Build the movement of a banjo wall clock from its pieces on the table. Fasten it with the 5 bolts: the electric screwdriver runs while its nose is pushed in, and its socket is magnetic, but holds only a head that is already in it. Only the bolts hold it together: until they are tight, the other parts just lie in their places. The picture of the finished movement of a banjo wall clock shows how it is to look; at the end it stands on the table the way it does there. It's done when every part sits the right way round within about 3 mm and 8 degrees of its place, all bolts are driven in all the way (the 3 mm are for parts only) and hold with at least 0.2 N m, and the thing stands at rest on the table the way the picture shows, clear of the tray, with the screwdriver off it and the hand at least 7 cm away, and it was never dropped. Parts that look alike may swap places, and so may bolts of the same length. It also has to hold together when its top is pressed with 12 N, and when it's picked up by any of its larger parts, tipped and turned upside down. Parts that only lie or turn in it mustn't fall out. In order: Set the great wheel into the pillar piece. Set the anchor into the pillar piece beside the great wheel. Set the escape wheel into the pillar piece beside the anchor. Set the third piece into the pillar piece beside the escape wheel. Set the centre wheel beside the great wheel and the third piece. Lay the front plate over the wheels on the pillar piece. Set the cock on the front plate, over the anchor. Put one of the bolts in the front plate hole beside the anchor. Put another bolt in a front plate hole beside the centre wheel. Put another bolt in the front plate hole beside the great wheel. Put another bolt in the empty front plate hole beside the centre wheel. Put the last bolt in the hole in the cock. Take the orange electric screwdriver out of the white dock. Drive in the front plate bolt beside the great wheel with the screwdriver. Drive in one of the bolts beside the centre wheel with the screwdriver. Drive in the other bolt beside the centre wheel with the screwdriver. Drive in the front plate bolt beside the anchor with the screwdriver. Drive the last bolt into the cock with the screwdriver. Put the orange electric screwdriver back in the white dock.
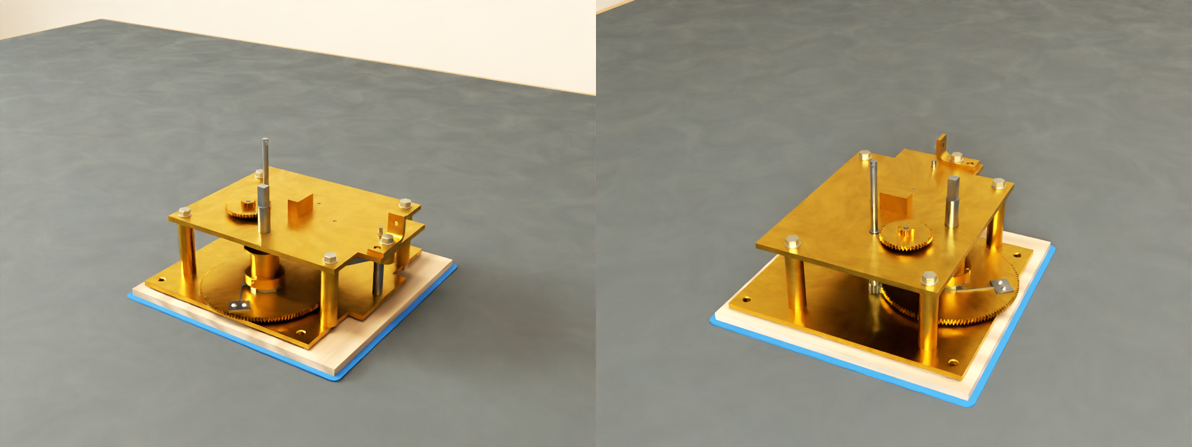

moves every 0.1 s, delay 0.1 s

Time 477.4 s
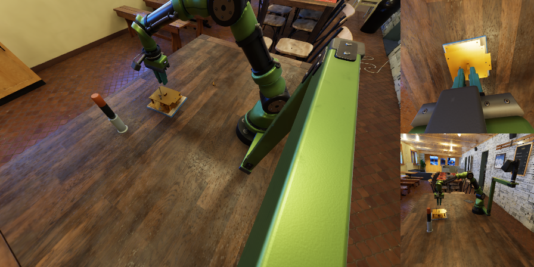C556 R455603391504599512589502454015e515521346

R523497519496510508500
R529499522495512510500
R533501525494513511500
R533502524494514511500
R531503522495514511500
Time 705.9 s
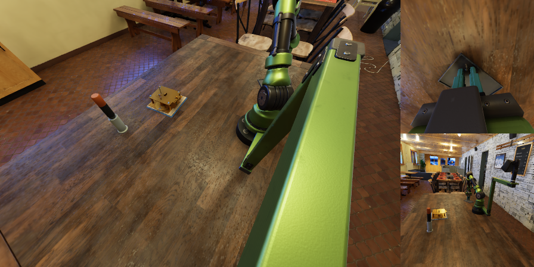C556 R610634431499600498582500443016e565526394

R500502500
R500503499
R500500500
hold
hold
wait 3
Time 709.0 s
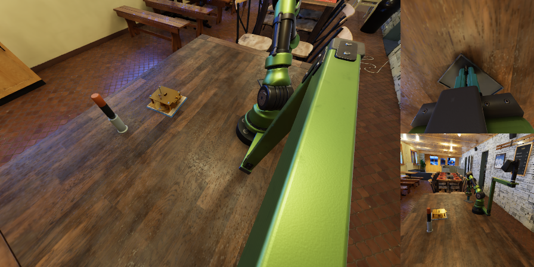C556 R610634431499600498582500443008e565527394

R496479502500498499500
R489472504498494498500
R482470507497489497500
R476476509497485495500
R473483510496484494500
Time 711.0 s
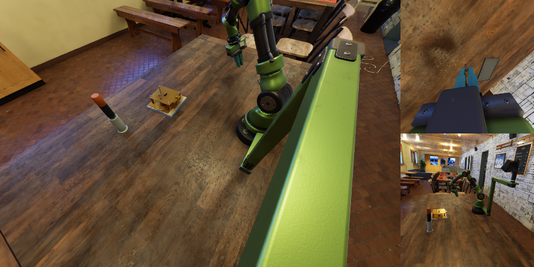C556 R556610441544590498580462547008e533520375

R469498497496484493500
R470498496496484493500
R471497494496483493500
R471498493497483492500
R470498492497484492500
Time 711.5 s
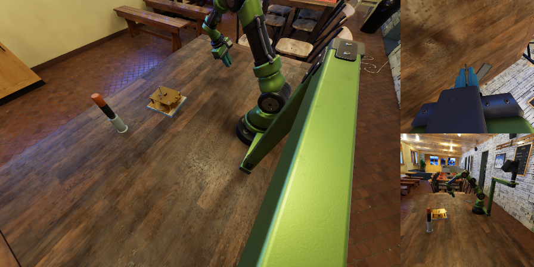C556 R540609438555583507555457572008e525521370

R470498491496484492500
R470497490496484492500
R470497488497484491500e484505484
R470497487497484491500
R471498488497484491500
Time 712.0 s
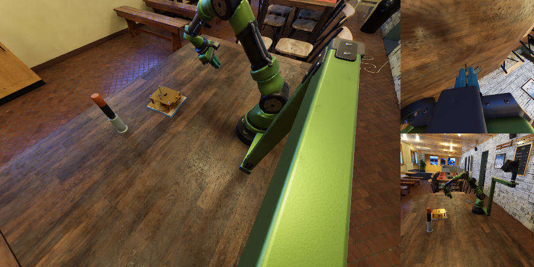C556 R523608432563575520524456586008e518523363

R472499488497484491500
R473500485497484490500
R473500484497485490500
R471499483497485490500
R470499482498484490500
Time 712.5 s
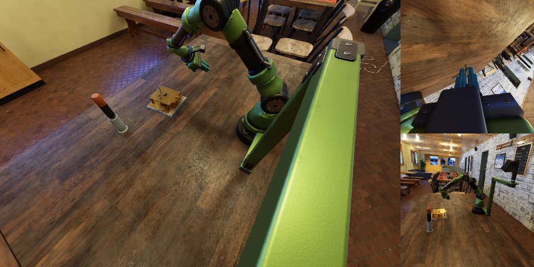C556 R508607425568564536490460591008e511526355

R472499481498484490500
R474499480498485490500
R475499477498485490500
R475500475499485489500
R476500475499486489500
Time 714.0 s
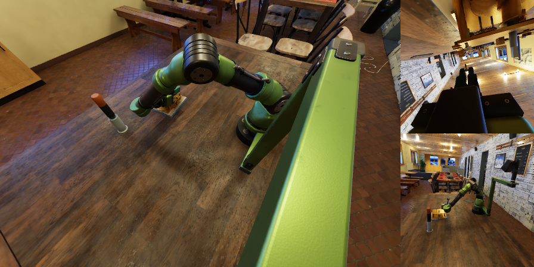C556 R472608385548527583414495551008e500540321

R493506489501496496500
R497503495501498498500
hold
hold
hold
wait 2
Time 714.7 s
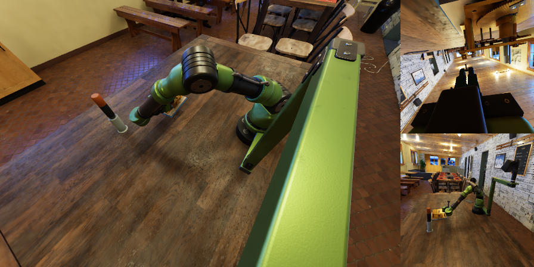C556 R469610380543522587410500544008e499544316

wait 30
R500501500
R500503500499500500500
R500504500
R500505500
R499505499500500499500
R499504499499500499500
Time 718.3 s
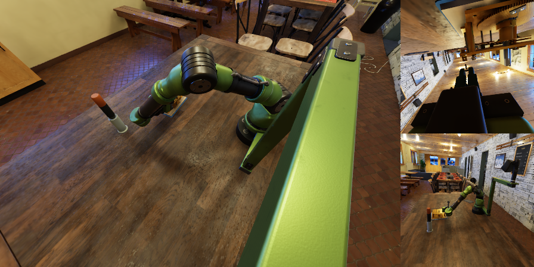C556 R469611380543523587410501544008e499544317

R499503499499500499500
R500503500
R500503500
hold
hold
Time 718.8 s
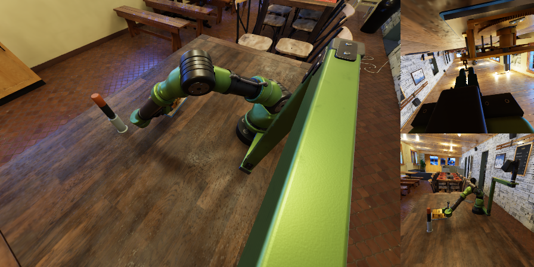C556 R468613380544523587410502545008e498546317

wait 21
R501501500
R501502500
hold
R500502500
hold
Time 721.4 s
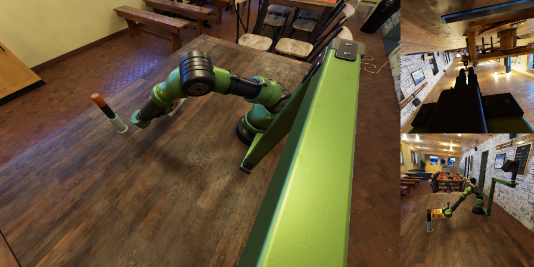C556 R468614380544523587410502544008e498546317

R500501500
R500501500
R500502500
hold
R501501500
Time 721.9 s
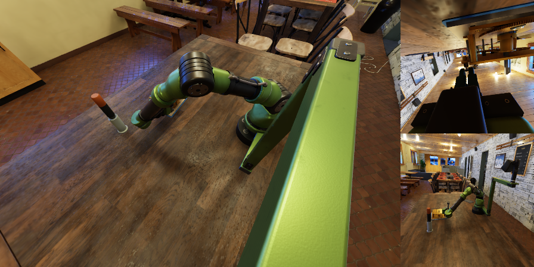C556 R468615380544523587410503545008e497547317

R501502500
hold
R500501500
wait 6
R500501500
hold
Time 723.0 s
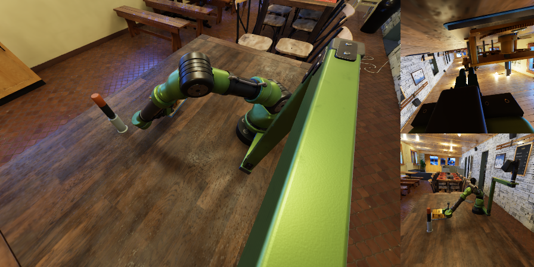C556 R469615380544523587410502545008e497547317

R500501500
R500501500
R500502500
hold
hold
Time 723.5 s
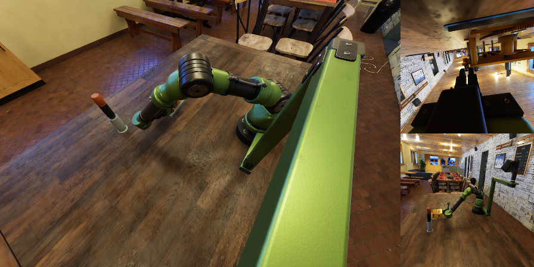C556 R469616380544523587411502545008e497547317

hold
hold
hold
R500503500
hold
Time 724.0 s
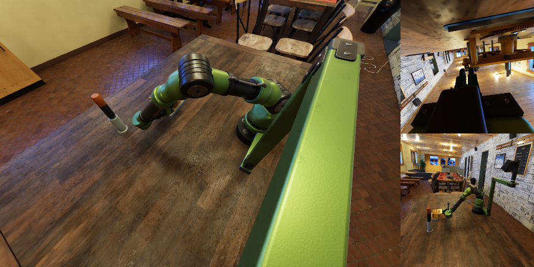C556 R469616380544523587411502545008e497548317

R500502500
hold
hold
hold
hold
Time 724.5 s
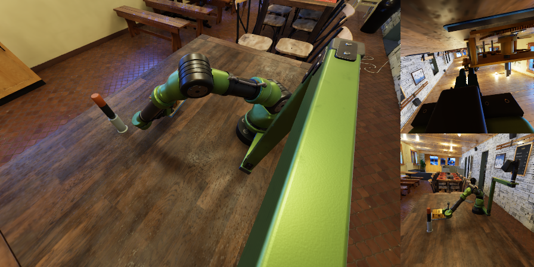C556 R469616380544523587411502545008e497548317

hold
hold
Re501503493
hold
hold
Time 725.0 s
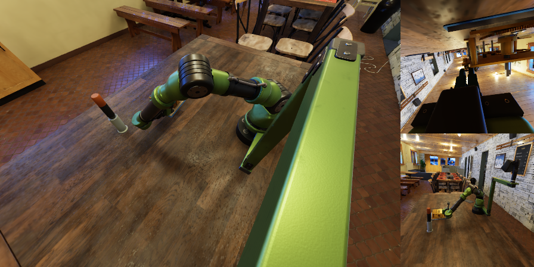C556 R469616380544523587411502545008e497548316

hold
hold
hold
hold
hold
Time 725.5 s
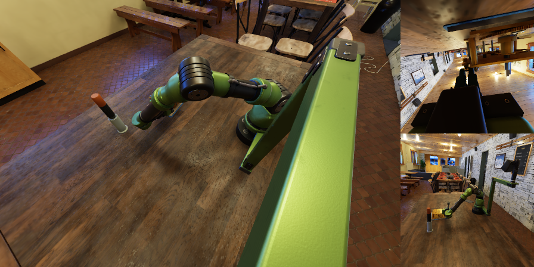C556 R469616380544523587410502545008e497548315

hold
hold
hold
hold
hold
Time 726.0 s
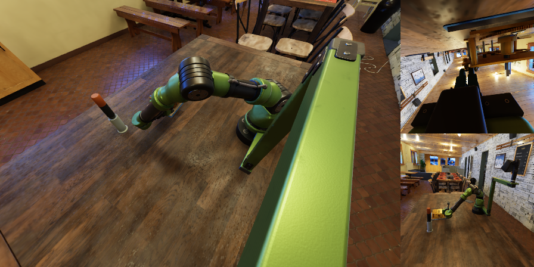C556 R469616380544523587410502545008e497548315

hold
hold
hold
R500501500
R500500500
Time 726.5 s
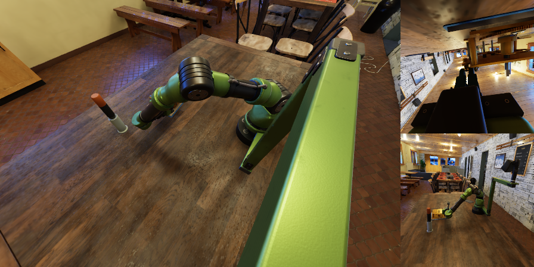C556 R469616380544523587410502545008e497548315

R500498500
R500497500
hold
R500498500
hold
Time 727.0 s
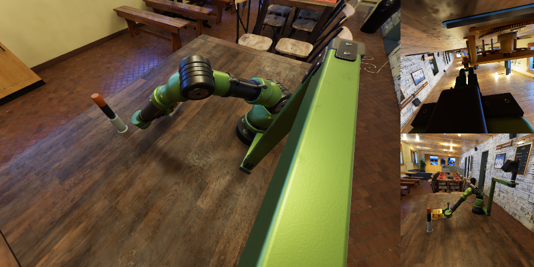C556 R469615380544523587410502545008e497548315

R500499500
R500499500
hold
R500499500
hold
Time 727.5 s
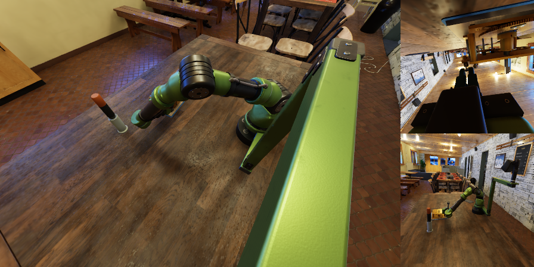C556 R469614380544523587410502545008e498547315

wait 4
R500501500
R500502501
R500503501
R500503500
hold
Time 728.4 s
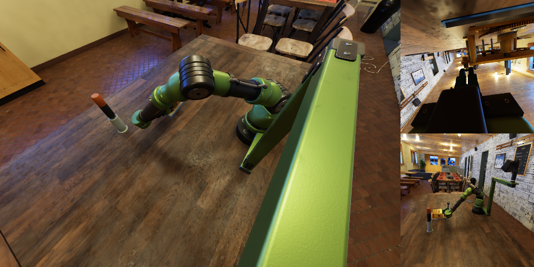C556 R468615380544523587410502545008e497548315

hold
R500501500
R500502500
hold
R500501500
R500501500
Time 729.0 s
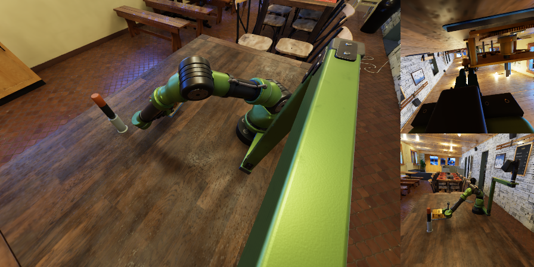C556 R468616380544523587410503545008e497548315

R500502500
hold
R500501500
R500501500
R500502500
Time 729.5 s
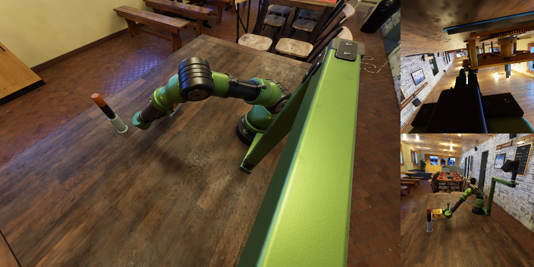C556 R468616380544523587410503545008e497549315

hold
R500501500
R500501500
R500502501
hold
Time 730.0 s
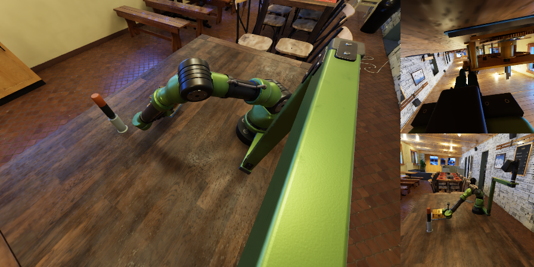C556 R469617380544523587410502545008e497549315

hold
R500501500
hold
R500502500
hold
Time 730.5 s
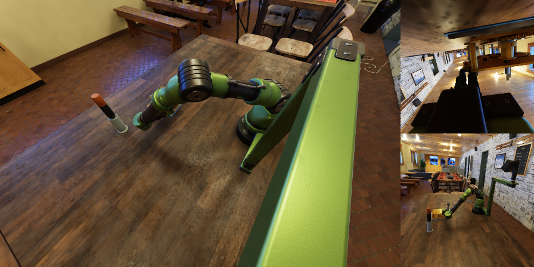C556 R469617380544523587411502545008e496549315

hold
hold
hold
hold
Re500502497
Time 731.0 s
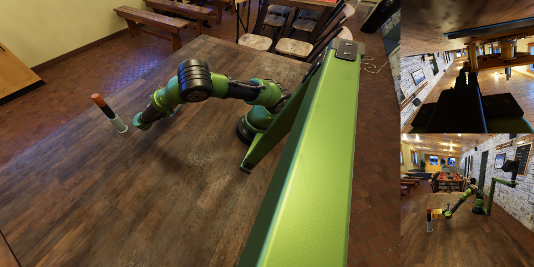C556 R469617380544523587411502545008e496550315

hold
hold
hold
hold
hold
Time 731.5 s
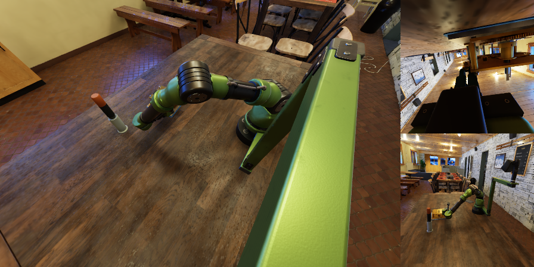C556 R469617380544523587411502545008e497550314

hold
R500502500499499500514
R500502500499499500506
hold
hold
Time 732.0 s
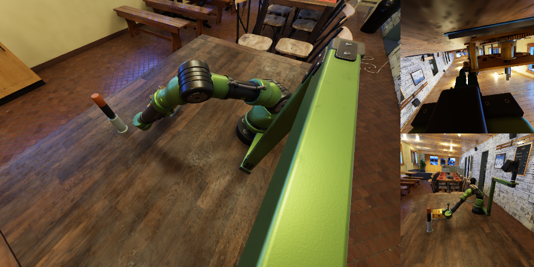C556 R469617380544523587410503544008e497550314

hold
hold
R499500499
R497498495
R495496491500500500505e500500501
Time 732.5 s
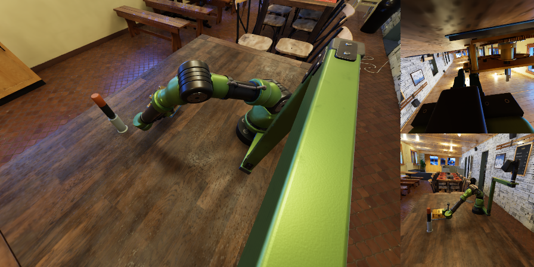C556 R468618380543523587410503544014e497550314

R493493488e500498503
R493490488500500500522e500496504
R494484491
R496480495500500500530e505489504
R498481497
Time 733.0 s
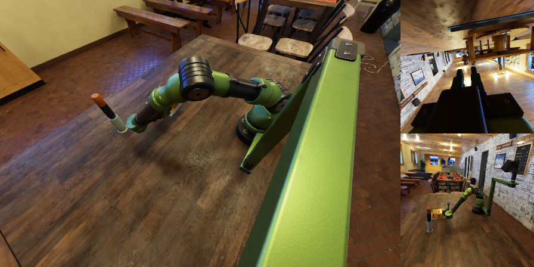C556 R465613375543523587410503544027e497548315

R500486498
R500492499
hold
hold
hold
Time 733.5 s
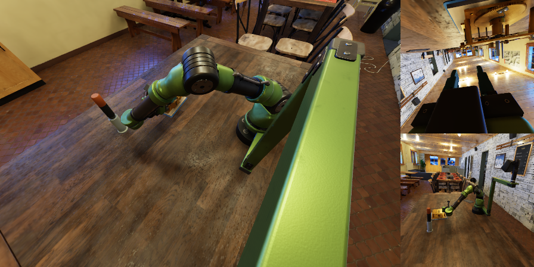C556 R465607374543523587410503544044e499544316

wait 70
R499498498
R496492494499500502500e502494504
R492485490499500505500e504489507
R486481486497499509500
R481481484495498513500
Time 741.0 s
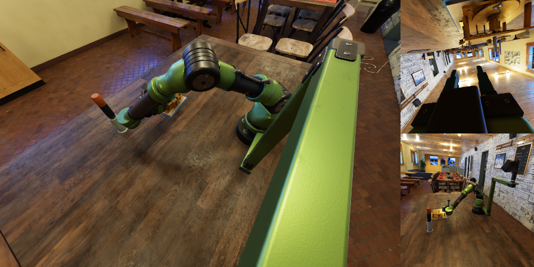C556 R463604371543526587410500544044e500542317

R479483486494498516500
R480486489494499517500
R480488490493500517500
R480489490492500517500
R480490490492500517500
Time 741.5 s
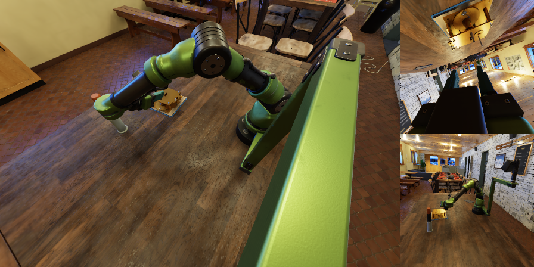C556 R452595364531545584412479543044e505534319

R481492491492501517500
R482493492491501517500
R483493493490502516504
R483494492490502516500
R482494492490503516513
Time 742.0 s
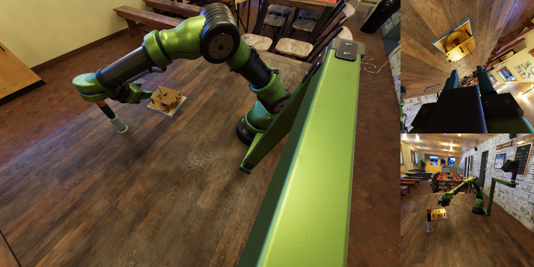C556 R442591360515566574423461550044e508529323

R483494492489503515500
R483494492488503514503
R483495492488504514500
R482495492487505513500
R481494492487505513500
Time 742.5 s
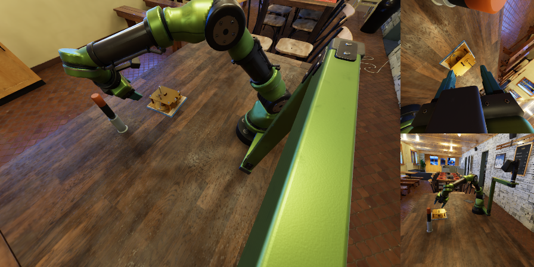C556 R433588355498581558438453563060e510526329

R482495492487505512500
R484496491486505511500
R484497492485505511500
R484498492485506510500
R483497492485506510500
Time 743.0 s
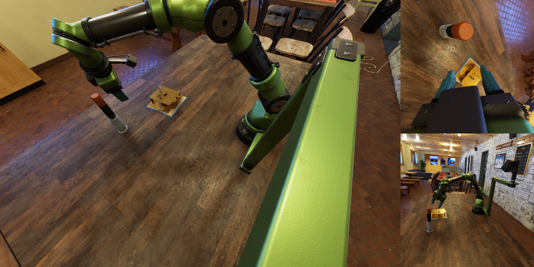C556 R424585350484592537455460580060e510525334

R483497491484506509500
R482497491484506508500
R482498491484506507500
R483498492484506506500
R485498494485506505500
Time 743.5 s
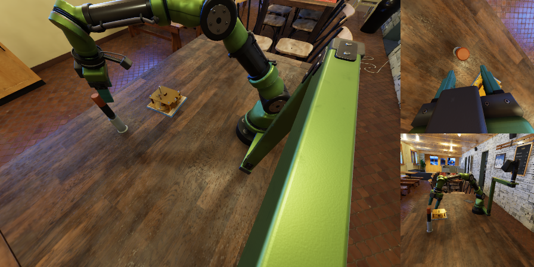C556 R414584346473595511470480593060e508527340

R488499494487505504500
R491501496490503503500
R494502498493502502500
hold
hold
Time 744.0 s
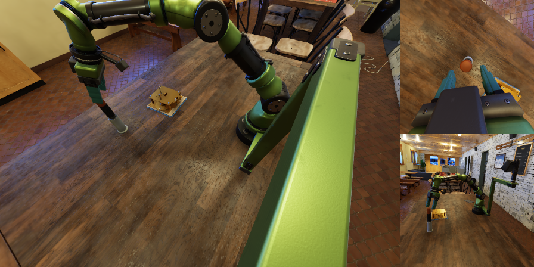C556 R409584343467594493479499598060e506530345

R500500500
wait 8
R499503500
R496510499
R493517499
R492521498
